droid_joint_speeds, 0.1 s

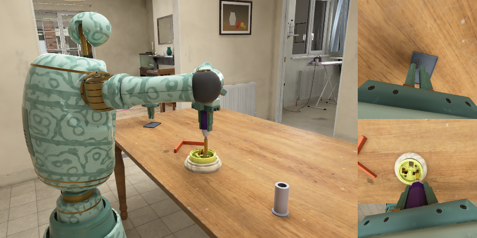R joints 107 52 -93 112 -122 110 13, 478 -236 180, 0 0 -100, 19 -98 0, 32. L joints 81 54 -72 54 110 -100 67, 574 516 50, 0 0 -100, 61 -79 0, 11. Torso joints 246. Base. Camera -106 -1048 486, 48 84 -26, 86 -50 -4

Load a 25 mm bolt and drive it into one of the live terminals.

[0.00, 0.01, 0.00, 0.02, 0.00, 0.00, 0.01, 0.80, 0.00, 0.01, 0.00, 0.02, 0.00, 0.00, 0.01, 0.90, 0.000, 0.000, 0.000, 0.00]
